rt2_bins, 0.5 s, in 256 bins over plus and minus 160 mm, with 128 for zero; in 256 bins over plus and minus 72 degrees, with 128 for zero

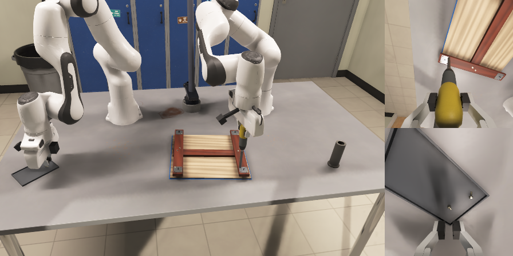R 413 -648 801, 1 0 -100, -99 17 -1, 11. L 555 101 975, -1 2 -100, -98 -18 0, 34. Camera 1417 -241 1576, -82 14 -55, 16 99 2

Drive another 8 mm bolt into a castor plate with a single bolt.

0 128 128 128 128 128 128 220 128 128 128 128 128 128 254
